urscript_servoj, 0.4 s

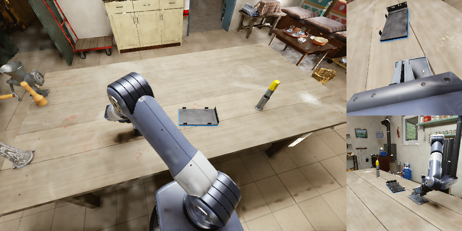R joints -34 62 71 -42 87 -35, 498 113 39, -2 -82 -57, -100 4 -2, 5. Torso joints 430. Base. Camera 14 136 689, 60 -16 -78, -25 -97 0
servoj([-0.5875, 1.0876, 1.2445, -0.7341, 1.5155, -0.6136])
rq_move(245)
set_torso([0.430])
set_base([0.000, 0.000, 0.0000])

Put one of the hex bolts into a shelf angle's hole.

servoj([-0.4825, 0.9537, 1.2945, -0.6416, 1.4533, -0.4552])
rq_move(255)
